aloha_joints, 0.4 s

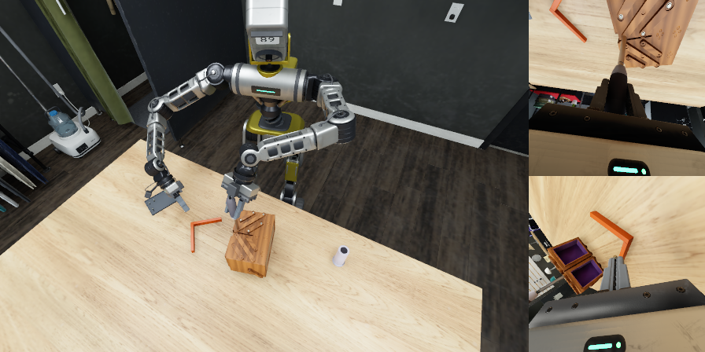R joints 47 59 -63 85 -76 46 38, 517 -250 91, 34 59 -73, -39 -62 -68, 2. L joints 102 18 -103 83 -102 59 -130, 582 4 271, 51 -20 -84, 38 93 0, 29. Torso joints 427. Base. Camera 969 240 1000, -60 -18 -78, -25 97 -3
[1.787, 0.306, -1.797, 1.456, -1.787, 1.032, -2.267, 0.26, 0.828, 1.022, -1.107, 1.482, -1.321, 0.809, 0.660, 0.02, 0.427, 0.000, 0.000, 0.000]

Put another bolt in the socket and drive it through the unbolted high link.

[1.777, 0.307, -1.802, 1.458, -1.795, 1.021, -2.262, 0.18, 0.660, 0.944, -0.952, 1.512, -1.188, 0.668, -0.033, 0.00, 0.427, 0.000, 0.000, 0.000]
